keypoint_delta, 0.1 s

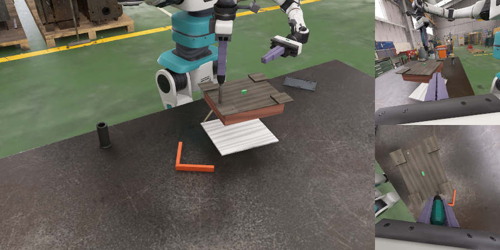R 109 484 962, 0 100 0, -14 0 -99, 27. L 319 588 1253, -73 14 -66, -67 0 74, 2. Base. Camera 802, 0 59 81, 100 0 0

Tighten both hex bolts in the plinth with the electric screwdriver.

R499502500492500474508500526 L500500500503500497497500503 B500500500
